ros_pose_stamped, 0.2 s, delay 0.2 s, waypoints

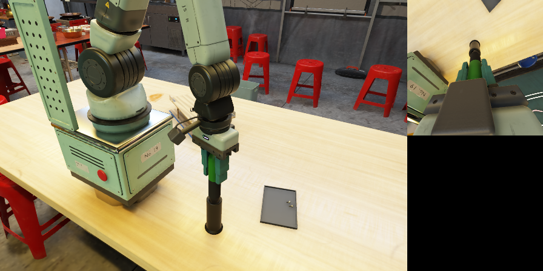R -2 -322 184, 3 -1 -100, -27 -96 0, 30. Camera -430 -567 579, 72 46 -51, 54 -84 -1
pose: {position: {x: -0.0023, y: -0.3217, z: 0.1835}, orientation: {x: 0.991, y: -0.135, z: 0.016, w: 0.002}}
gripper: {position: 0.0299}

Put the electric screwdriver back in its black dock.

pose: {position: {x: -0.0018, y: -0.3221, z: 0.1805}, orientation: {x: 0.991, y: -0.130, z: 0.016, w: 0.002}}
gripper: {position: 0.0000}
